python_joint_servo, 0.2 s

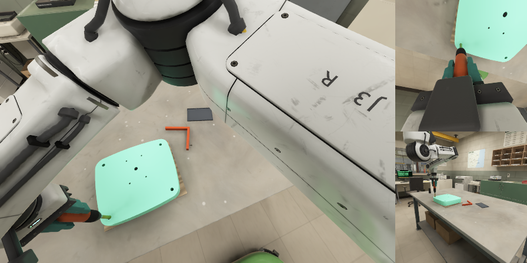R joints -15 100 -109 104 97 -69 86, 624 451 976, -1 -1 -100, 51 -86 0, 30. Torso joints 460. Base. Head -20 56. Camera 509 171 1368, 52 -19 -83, -34 -94 0
arm.servo_j([-0.267, 1.752, -1.906, 1.819, 1.684, -1.210, 1.494])
arm.gripper.move(0.030)
torso.move(0.460)
base.move(0.000, 0.000, 0.000)
head.move(-0.347, 0.979)

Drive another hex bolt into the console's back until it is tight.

arm.servo_j([-0.268, 1.753, -1.906, 1.821, 1.683, -1.210, 1.495])
arm.gripper.move(0.001)
